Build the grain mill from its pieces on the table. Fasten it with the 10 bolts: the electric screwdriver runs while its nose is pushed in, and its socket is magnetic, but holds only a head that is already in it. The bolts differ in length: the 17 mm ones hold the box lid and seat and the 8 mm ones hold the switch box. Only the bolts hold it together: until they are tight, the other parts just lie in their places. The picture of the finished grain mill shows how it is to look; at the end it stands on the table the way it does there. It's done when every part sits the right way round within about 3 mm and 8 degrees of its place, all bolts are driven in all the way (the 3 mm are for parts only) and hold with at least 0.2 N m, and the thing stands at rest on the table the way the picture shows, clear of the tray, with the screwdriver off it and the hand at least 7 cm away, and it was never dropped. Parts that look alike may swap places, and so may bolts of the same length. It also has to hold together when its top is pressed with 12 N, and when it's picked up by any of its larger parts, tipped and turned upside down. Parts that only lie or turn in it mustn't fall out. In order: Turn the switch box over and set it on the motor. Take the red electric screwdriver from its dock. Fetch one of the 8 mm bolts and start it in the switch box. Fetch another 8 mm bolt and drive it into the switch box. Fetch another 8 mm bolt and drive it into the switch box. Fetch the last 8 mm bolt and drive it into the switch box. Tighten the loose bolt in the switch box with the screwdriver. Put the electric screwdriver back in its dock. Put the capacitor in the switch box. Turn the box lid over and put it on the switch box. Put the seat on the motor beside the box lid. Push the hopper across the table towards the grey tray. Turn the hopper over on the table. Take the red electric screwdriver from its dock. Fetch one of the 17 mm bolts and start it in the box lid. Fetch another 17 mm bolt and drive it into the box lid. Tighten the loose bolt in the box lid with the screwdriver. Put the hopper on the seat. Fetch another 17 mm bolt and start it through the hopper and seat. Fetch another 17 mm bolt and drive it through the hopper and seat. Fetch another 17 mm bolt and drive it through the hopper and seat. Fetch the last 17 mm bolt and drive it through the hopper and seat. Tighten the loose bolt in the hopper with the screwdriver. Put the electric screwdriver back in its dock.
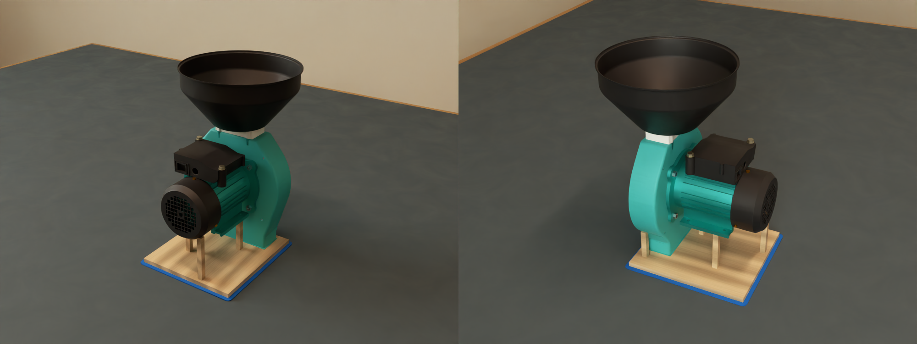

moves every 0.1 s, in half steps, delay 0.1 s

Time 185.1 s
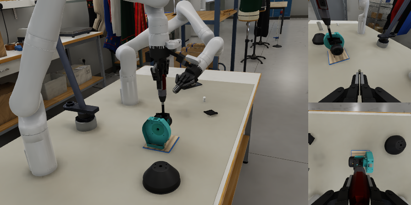C523 R503584494500600500459500409030e432483468 L520614551429551451440491579002e543531649

L418484436478504514500
L419488433478502514500
L419490431478502514500
L425496442483502512500
L437502454490500507500
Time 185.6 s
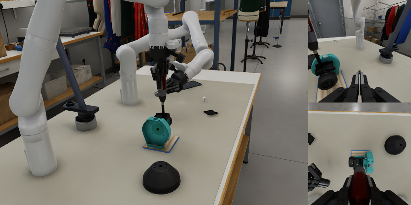C523 R503584494500600500459500409030e432483468 L498610533421531447444499583002e551546645

L455508468495498502500
L466510478
L480508489
hold
hold
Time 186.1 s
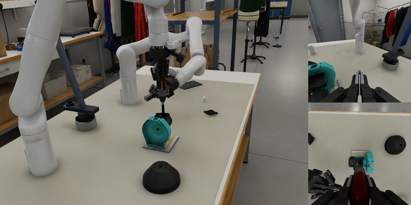C523 R503584494500600500459500409030e432483468 L488612526421527445444501583002e556554639

L502500499
hold
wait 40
R500498500
R498486501
R498468501
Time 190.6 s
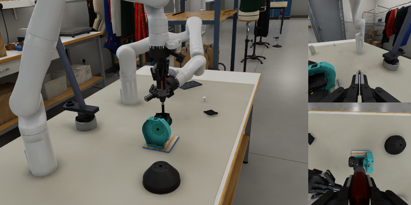C523 R503584494500600500459500409030e432483468 L489612526421527445443501582002e556553639

R494446507500504500500
R492440517500510500500
R477450541500522500500e476494530
R463462565500536500500e467494552
R454468578500542500500e460494562
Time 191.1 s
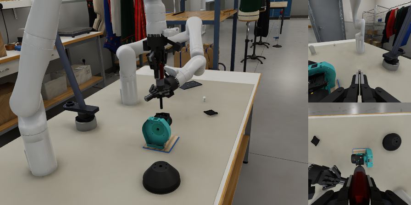C523 R501573498500600500451500413030e428482470 L489612526421527445443501582002e556553639

R456468577500546500500e459498560
R456472577500546500500e464502560
R458476576500544500500e465504560
R463486565498536501500
R473496547500526500500
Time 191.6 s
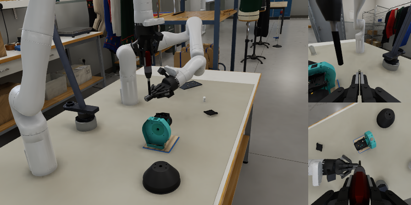C523 R489566518501600500420501439030e417481486 L489612526421527445443501582002e556553639

R484506527501516502500
R493512510
R498510501
hold
hold
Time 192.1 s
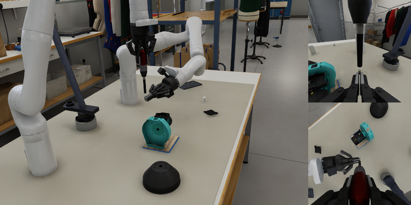C523 R485567525500600500413500451030e415482489 L489612526421527445443501582002e556553639

R500498500
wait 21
R500500500
R499508498
R498514496
R498514496
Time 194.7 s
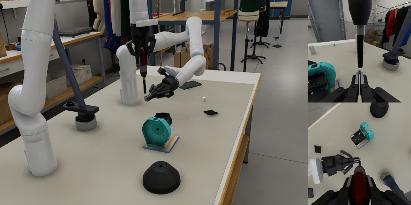C523 R485568524500600500413500450030e415482489 L489612526421527445443501582002e556553639

R499508498
R500504500
R500502500
R500502500
R500504500500494500500
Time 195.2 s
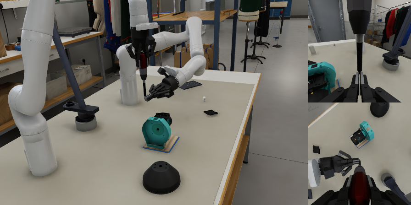C523 R485571524500600500413500450030e415481489 L489612526421527445443501582002e556553639

R500504500500468500500e510498482
R500502500500440500500e521496464 L500498500
R499502498500428500500e527496453
R499502498500428500500e527496453
R499502498500430500500e528500455
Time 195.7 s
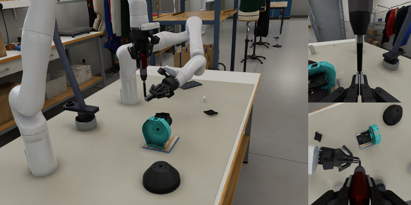C523 R485571524500600500437500423030e419481483 L489612526421528445443501582002e556553639

R502500499500430500500e531502457
R502500499500430500500e534504458
R502500499501428502500e536508458
R499500498500428500500e537508455
hold
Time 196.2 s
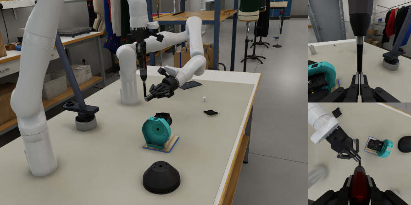C523 R485571524500600500497500400030e427482472 L489612526421528445443501582002e556553639

R500500500500504500500
R503500501500520500500
R501500502499512498500
hold
R500500500
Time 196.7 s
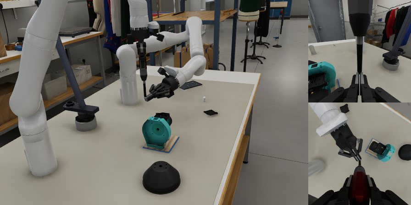C523 R485571524500600500507500400030e430482469 L489612526421527445443501582002e556553639

hold
hold
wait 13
L500500500498500501514
L500500500498500501508
hold
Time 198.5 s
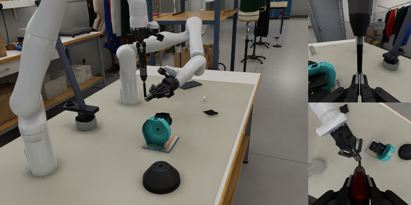C523 R485571524500600500506500400030e430482469 L489612526421527445443501582003e556553639

L500500500
hold
hold
hold
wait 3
R500496500 L503500501
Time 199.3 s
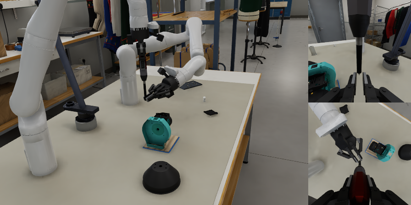C523 R485571524500600500506500400030e430482469 L489612526421527445443501582014e556554640

R500484500 L515496509
R499472498500502500500 L528492518502500499500
R507472486500508500500 L544490530507498501500
R519482469500518500500 L556492541514498502500
R534498445500532500500 L572502549528492503500
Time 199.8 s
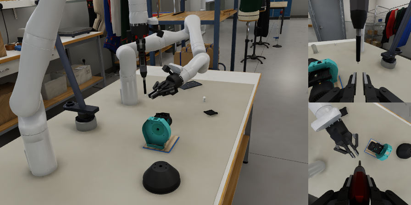C523 R486567522500600500503500400030e429482468 L496610531421528445442498582014e554551643

R543508430500542500500 L579510554539488504500
R547518420500546500500 L587514557546484505500
R545520420500546500500 L588516559549482506500
R535530436500536500500 L586518560551480506500
R525540458500522500500 L583518563550478504500
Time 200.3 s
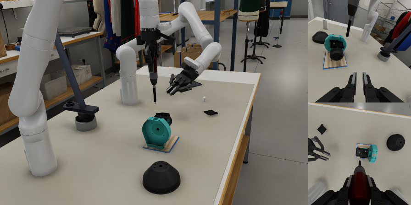C523 R497571503500600500465500406030e430482464 L517613547427545448433467566014e546533645

R511546482500510500500 L578516566548478505500
R505542496 L572516568547476503500
R501532502 L566518569547472503500
R501522502 L562518573547470501500
L557520582544470500500
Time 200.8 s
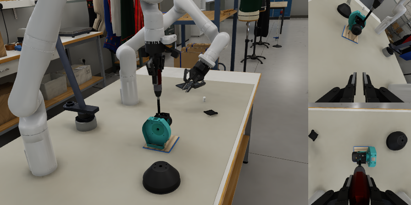C523 R499582500500600500459500409030e433483463 L538617567438565457422442524014e538518640

R500502500 L550518587541468499500
L541518591541466499500
L535518592540464497500
L525520594540464497500
L518520597538462496500
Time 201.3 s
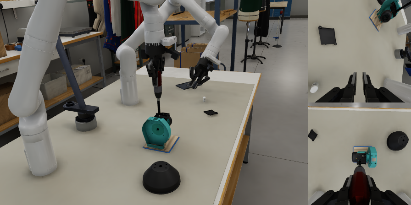C523 R499582500500600500459500409030e433483463 L547621588450579465421441482014e532510639

L515516601535462495500
L515514605534460493500
L513516606533458491500
L512518609533458491500
L512518609531458490500
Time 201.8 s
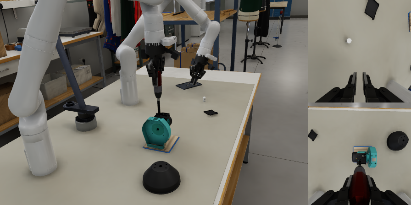C523 R499582500500600500459500409030e433483463 L550625616465590476434458438014e522501639

L513516606528456489500
L511516607527454488500
L509514603525456487500
L510512605524456485500
L510512605522454486500
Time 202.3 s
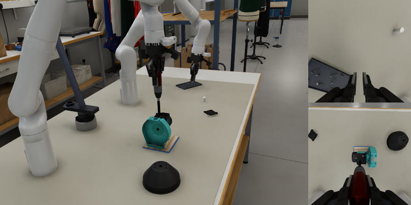C523 R499582500500600500459500409030e433483463 L553629643482598487463481409014e516496640

L511512602519454485500
L514510599519456483500
L511516578515464484500
L507524554510474489500
L503530527504486494500
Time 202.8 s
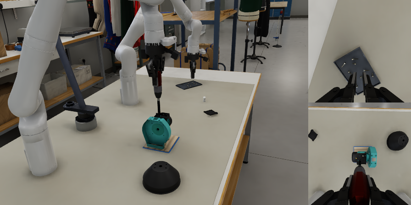C523 R499582500500600500459500409030e433483463 L556633667498600499499499400014e512495643

L504526509
L502516499502500499500
L501504497502500499500
L499500498
hold
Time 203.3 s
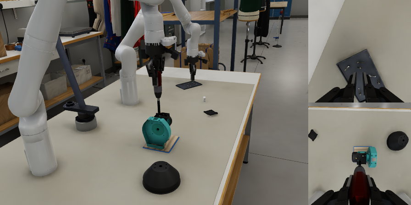C523 R499582500500600500459500409030e433483463 L556638669500600500504500400014e514497645

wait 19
R501500502
R501502502
R500504500
R500504500
R500502500
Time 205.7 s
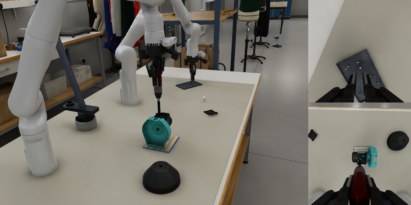C523 R499583500500600500459500409030e433483463 L556638669500600500503500400014e514497645

R500502500
hold
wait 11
R500500500
R501502502
hold
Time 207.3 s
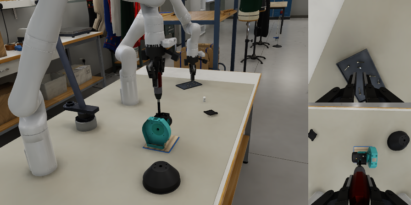C523 R500584500500600500459500409030e433483463 L556638669500600500503500400014e514497645

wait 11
R500500500
R500496500
hold
hold
R500496500
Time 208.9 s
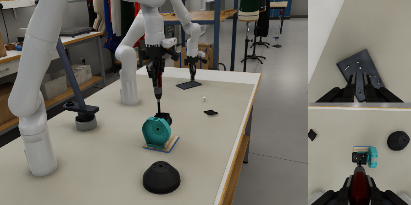C523 R500584500500600500459500409030e433483463 L556638669500600500503500400014e514497645

hold
hold
R502500499
hold
R502502499
R501502502
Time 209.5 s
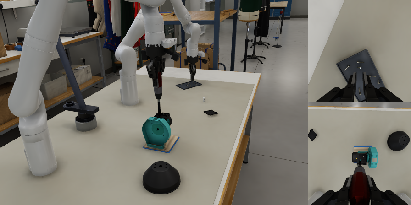C523 R500584500500600500459500409030e434484463 L556638669500600500503500400014e514497645

hold
hold
hold
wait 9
R500498500
R500496500
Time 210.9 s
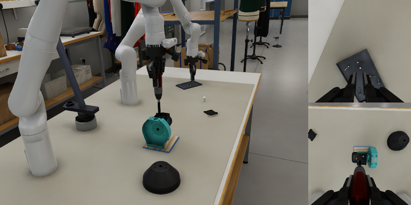C523 R500584500499600500459499409030e434484463 L556638669500600500503500400014e514497645

R500494500
hold
hold
R499498498
R499500498
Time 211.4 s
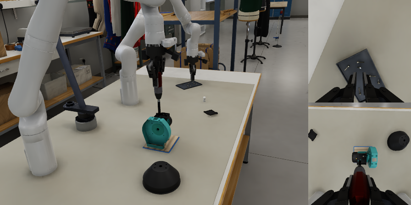C523 R500584500500600500459500409030e434484463 L556638669500600500503500400014e514497645

R499502498
R500502500
R500502500
R500502500
hold
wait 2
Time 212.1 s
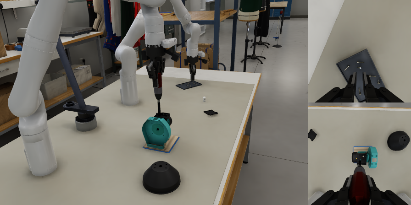C523 R500584500500600500459500409030e434484463 L556638669500600500503500400014e514497645

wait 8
R500500500
R500498500
R500496500
hold
hold
R500496500
R498498501
hold
R500500500
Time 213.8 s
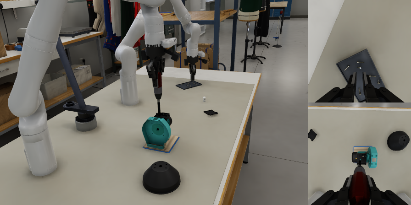C523 R499584500500600500459500409030e433483463 L556638669500600500503500400014e514497645

R500502500
hold
hold
hold
hold
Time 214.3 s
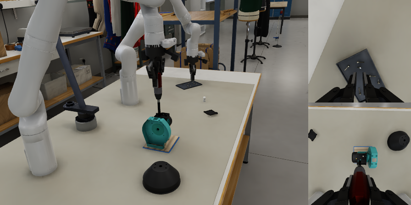C523 R499584500500600500459500409030e433483463 L556638669500600500503500400014e514497645

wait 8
R500498500
R500496500
hold
hold
R500496500
R499496498
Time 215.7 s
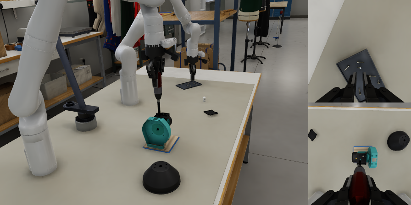C523 R499584500500600500459500409030e433483463 L556638669500600500503500400014e514497645

hold
R499498498
R500502500
R499504498
hold
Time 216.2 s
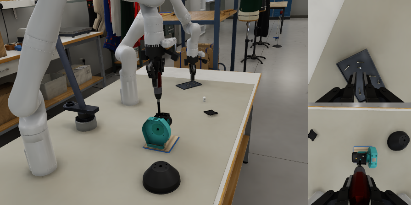C523 R499584500500600500459501409030e433483463 L556638669500600500503500400014e514497645

hold
hold
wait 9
R500500500
R500498500
R500496500
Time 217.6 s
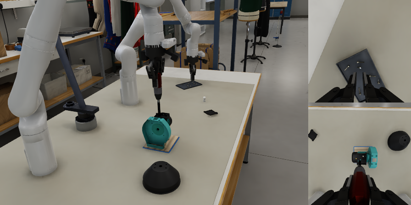C523 R499584500500600501459501409030e433483462 L556638669500600500503500400014e514497645

hold
hold
R499498498
hold
hold
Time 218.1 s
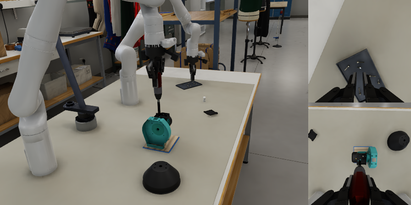C523 R499584500500600501459501409030e433483463 L556638669500600500503500400014e514497645

R499500498
R499502498
R501504497
hold
hold
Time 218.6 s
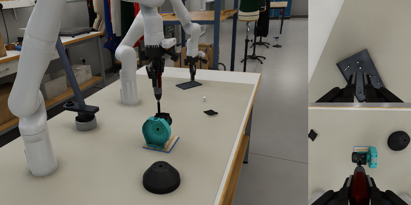C523 R499584499500600501459501409030e433483462 L556638669500600500503500400014e514497645

hold
hold
hold
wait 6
R499500498
R499498498
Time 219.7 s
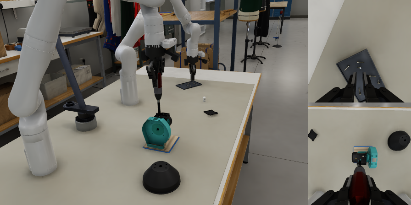C523 R499584499500600501459501409030e433483462 L556638669500600500503500400014e514497645

R499496498
hold
hold
R498496501
hold
hold
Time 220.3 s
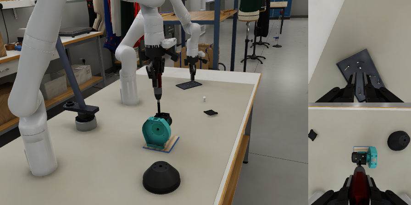C523 R499584499500600501459501409030e433483462 L556638669500600500503500400014e514497645

R498498501
R500500500
R500502500
hold
hold
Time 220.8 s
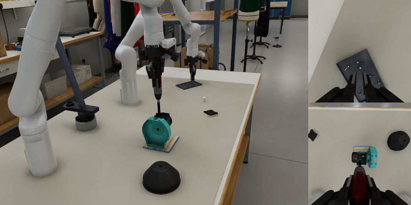C523 R499584500500600501459501409030e433483462 L556638669500600500503500400014e514497645

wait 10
R500500500
R500496500
hold
hold
R498496501
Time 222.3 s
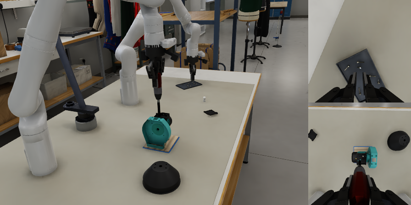C523 R499584500500600501459501409030e433483462 L556638669500600500503500400014e514497645

R499496503
hold
R501498502
R500502500
R500504500
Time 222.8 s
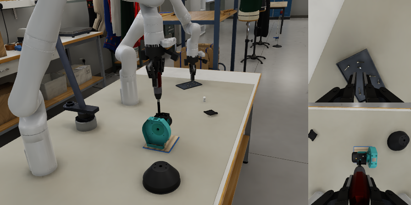C523 R499584500500600500459500409030e433483463 L556638669500600500503500400014e514497645

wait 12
R498498501
hold
R498496501
R500496500499500503500
hold
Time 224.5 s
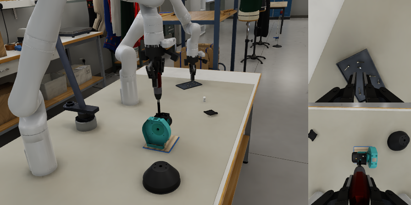C523 R499584500501600500459500409030e433483463 L556638669500600500503500400014e514497645

R502498499
R502500499
hold
R499502498
R499502498
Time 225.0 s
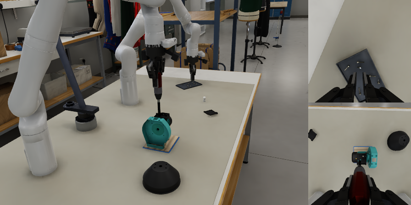C523 R500584500500600500459500409030e433483463 L556638669500600500503500400014e514497645

hold
hold
hold
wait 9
R500498500
R500496500
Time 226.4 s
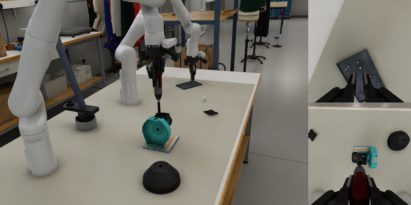C523 R500584500500600500459500409030e433483463 L556638669500600500503500400014e514497645

hold
hold
hold
hold
R502498499
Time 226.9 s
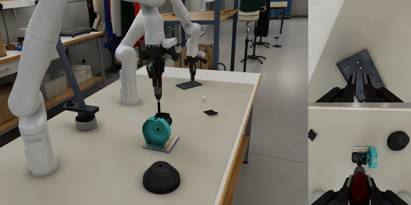C523 R500584500500600500459500409030e433483463 L556638669500600500503500400014e514497645

R502500499
R502502499
hold
R499502498
hold
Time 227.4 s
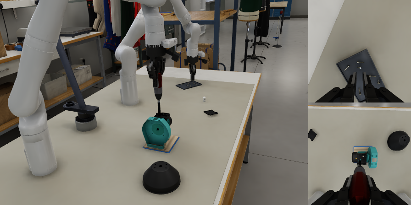C523 R500584500499600500459500409030e434484463 L556638669500600500503500400014e514497645

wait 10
R500498500
hold
hold
hold
R502496499
R502498499
hold
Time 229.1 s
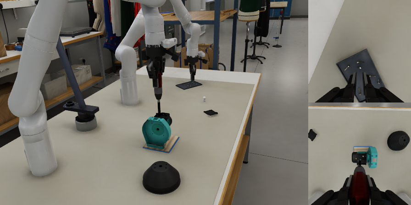C523 R500584500499600500459500409030e434484463 L556638669500600500503500400014e514497645

R500500500
R499502498
R499504498
hold
hold
